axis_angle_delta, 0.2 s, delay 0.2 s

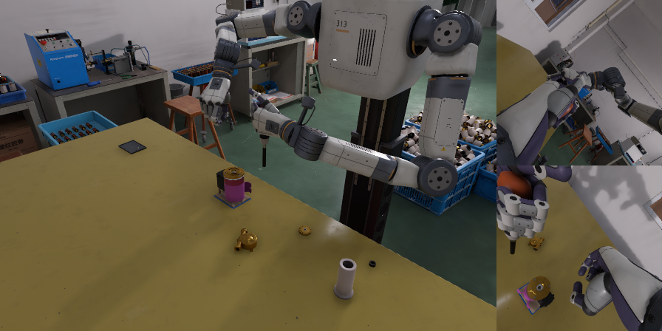R 412 -265 283, 0 0 -100, 91 42 0, 5, tips 18 33 106, 18 61 108, 6 44 74, -10 40 66, -21 39 59. L 325 -159 354, -65 -75 9, -76 65 -10, 0, tips 66 -95 80, 22 -47 81, 5 -44 79, -12 -37 74, -29 -43 74. Base. Camera 1026 528 712, -58 -64 -50, -73 68 -2

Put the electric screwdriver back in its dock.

right position: -0.1 -0.1 0.0; rotation: 0.82 -0.56 0.12 0.1; gripper: 0.5; thumb: 0.0 0.1 0.0; index: -0.1 0.0 0.0; middle: 0.0 0.0 0.0; ring: 0.0 0.0 0.0; little: 0.0 0.0 0.0
left position: -0.1 -0.2 0.0; rotation: 0.73 -0.68 -0.02 0.4; thumb: -0.2 -0.1 0.0; index: 0.0 -0.1 -0.4; middle: 0.0 -0.1 -0.4; ring: 0.0 -0.2 -0.4; little: 0.0 0.0 0.0
base: 0.1 8.7 -0.2
